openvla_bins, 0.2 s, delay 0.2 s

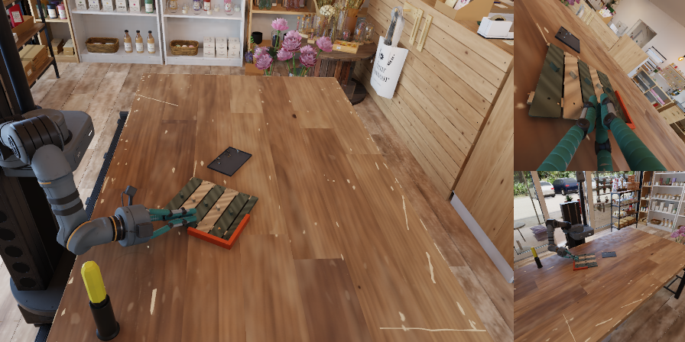R -186 123 1095, 77 -9 63, 32 -80 -50, 9. Base. Camera 802, 6 -80 -60

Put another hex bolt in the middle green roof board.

128 129 128 128 128 128 16 128 128 128
